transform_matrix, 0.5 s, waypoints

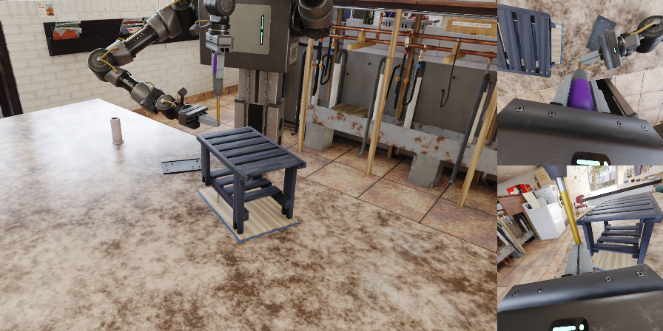R 368 0 183, 17 98 -9, 98 -17 0, 1. L 370 9 356, 3 -3 -100, -71 -71 0, 33. Base. Camera 1478 517 624, -85 -30 -44, -35 94 3
right matrix: 0.019 0.985 0.174 0.368 0.091 -0.175 0.980 0.000 0.996 -0.003 -0.093 0.183; gripper: 0.001
left matrix: 0.705 -0.709 0.033 0.370 -0.708 -0.705 -0.027 0.009 0.042 -0.005 -0.999 0.356; gripper: 0.033
base: 0.000 0.000 0.000

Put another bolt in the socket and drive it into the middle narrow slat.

right matrix: 0.019 0.985 0.173 0.368 0.083 -0.174 0.981 0.001 0.996 -0.005 -0.085 0.185; gripper: 0.000
left matrix: 0.704 -0.709 0.029 0.369 -0.709 -0.705 -0.030 0.009 0.042 0.001 -0.999 0.360; gripper: 0.000
